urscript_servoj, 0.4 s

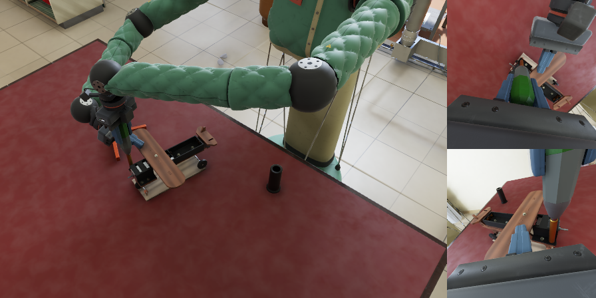R joints 47 44 -55 85 -51 74 -84, 786 -175 136, -24 91 -34, 97 26 0, 0. L joints 93 9 -100 77 -86 82 -10, 843 -156 235, 0 1 -100, -98 -21 -1, 33. Torso joints 708. Camera 1254 583 1057, -51 -44 -74, -65 76 0
servoj([0.8238, 0.7677, -0.9519, 1.4891, -0.8821, 1.2956, -1.4724]) # right
rq_move(255) # right
servoj([1.6268, 0.1533, -1.7423, 1.3478, -1.4934, 1.4248, -0.1737]) # left
rq_move(178) # left
set_torso([0.708])

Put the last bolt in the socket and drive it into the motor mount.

servoj([0.8243, 0.7677, -0.9527, 1.4891, -0.8836, 1.2955, -1.4718]) # right
rq_move(251) # right
servoj([1.6242, 0.1541, -1.7447, 1.3494, -1.4973, 1.4205, -0.1726]) # left
rq_move(208) # left
